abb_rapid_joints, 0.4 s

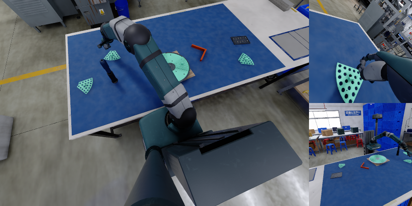R joints -20 52 67 25 0, 744 265 70, -1 -1 -100, 94 35 -1, 0, tips 33 78 94, 28 110 121, 5 40 64. Torso joints 510. Base. Camera -7 155 676, 34 -12 -93, -33 -95 0
MoveAbsJ [-20.1,51.7,66.5,25.0,-0.3], vmax, fine, tool0;
g_MoveTo 0.0;
Set_thumb [32.9,78.1,94.2];
Set_index [28.5,109.8,121.3];
Set_middle [5.5,40.0,63.8];
Set_torso [510.3];
Set_base [0.0,0.0,0.0];

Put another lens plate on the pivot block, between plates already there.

MoveAbsJ [-20.1,52.4,65.3,25.4,-0.2], vmax, fine, tool0;
Set_thumb [32.9,75.6,97.7];
Set_middle [5.5,40.6,64.0];
